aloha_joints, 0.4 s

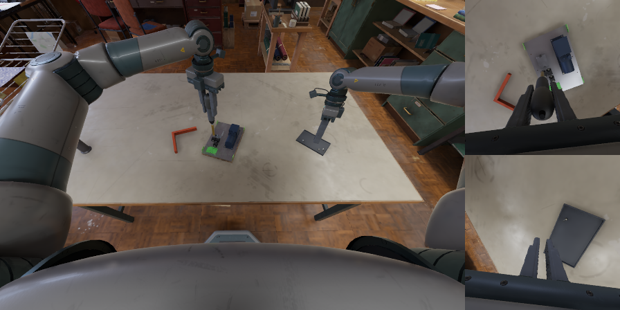R joints 97 49 -120 84 -71 80 -31, 578 -398 78, -31 4 -95, 82 -49 -29, 13. L joints 88 24 -85 91 -92 95 34, 641 88 195, 0 0 -100, -54 -84 0, 34. Torso joints 687. Base. Head -1 56. Camera 128 -2 639, 55 0 -84, -1 -100 0
[1.538, 0.417, -1.483, 1.589, -1.602, 1.653, 0.597, 0.27, 1.689, 0.851, -2.099, 1.463, -1.240, 1.396, -0.549, 0.10, 0.687, 0.000, 0.000, 0.000, -0.009, 0.986]

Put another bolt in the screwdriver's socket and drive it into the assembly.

[1.530, 0.416, -1.487, 1.588, -1.610, 1.644, 0.596, 0.19, 1.732, 0.833, -2.205, 1.523, -1.431, 1.415, -0.219, 0.10, 0.686, 0.000, 0.000, 0.000, -0.011, 0.986]
